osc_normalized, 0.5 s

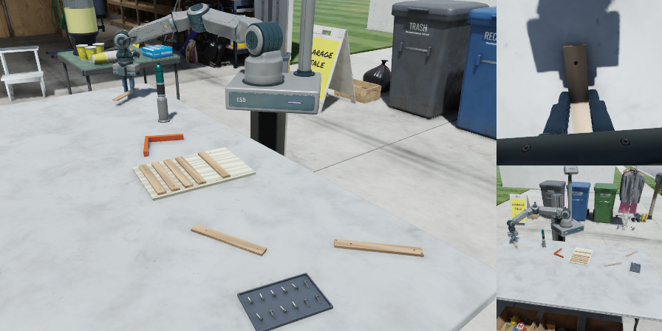R -87 -641 38, 0 -1 -100, 9 100 -1, 22. Base. Camera 1607 222 556, -88 -16 -44, -18 98 0

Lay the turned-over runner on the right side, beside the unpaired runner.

[0.604, 0.211, 0.139, -0.004, 0.008, 0.700, 1.00, 0.000, 0.000, 0.000]
